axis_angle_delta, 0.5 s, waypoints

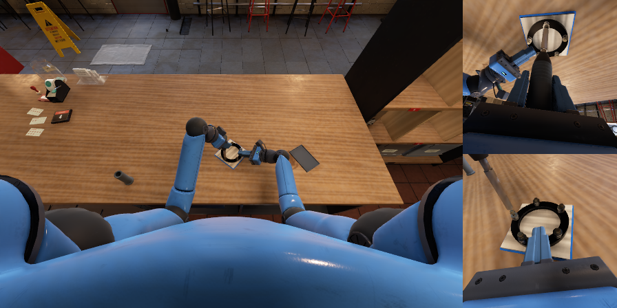R 526 -52 37, 33 83 -44, 93 -36 1, 0. L 507 28 186, 29 -41 -87, 82 58 0, 38. Base. Head 0 62. Camera 93 0 846, 47 0 -88, 0 -100 0

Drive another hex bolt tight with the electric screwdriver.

right position: 0.0 0.0 -0.6; rotation: -0.75 0.66 0.09 0.7
left position: 0.0 0.0 -0.6; rotation: 0.00 0.06 1.00 1.2; gripper: 2.5
base: 0.0 0.0 0.0
head: 0.1 0.1
